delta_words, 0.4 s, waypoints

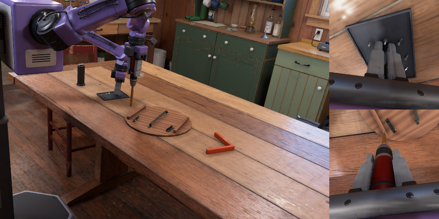R -84 412 1367, 0 100 0, 75 0 -66, 31. L -183 619 1657, -10 99 -2, 15 0 -99, 9. Base. Camera 639, 5 38 92, 99 -12 0

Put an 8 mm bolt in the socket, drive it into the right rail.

R up 1 close 31 L down 5 tipaway 0 open 1 B500500500
